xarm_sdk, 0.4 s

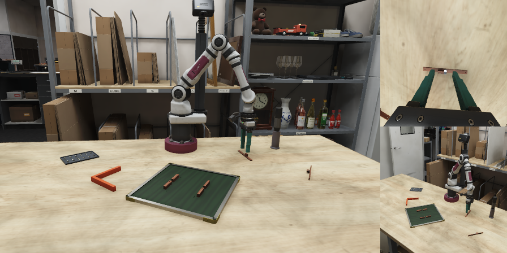R 144 296 802, 0 0 -100, -99 -12 0, 45. Camera 1264 -126 1212, -96 13 -25, 13 99 2
arm.set_servo_cartesian([144.4, 296.4, 802.1, 180.0, -0.1, -83.0])
arm.set_gripper_position(482)

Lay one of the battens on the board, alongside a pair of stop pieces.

arm.set_servo_cartesian([147.8, 297.0, 778.6, 179.6, -0.6, -82.6])
